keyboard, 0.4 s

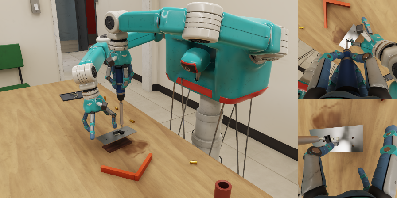R -174 486 890, 22 97 -3, -97 23 13, 86, tips 0 -49 123, 96 0 108, 0 50 123, -96 0 108. L -99 313 883, -1 100 1, -84 0 -54, 24, tips 0 18 123, 19 0 122, 0 -19 122, -18 0 123. Base. Camera 1315, 0 38 92, 100 -1 0

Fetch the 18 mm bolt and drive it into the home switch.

L> f5 s1 x15
